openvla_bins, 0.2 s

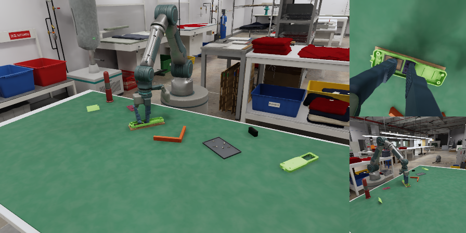R -150 20 1278, -1 91 42, 93 -15 34, 26. Base. Camera 588, -2 -90 -43

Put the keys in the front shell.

128 125 127 128 128 128 74 128 128 128
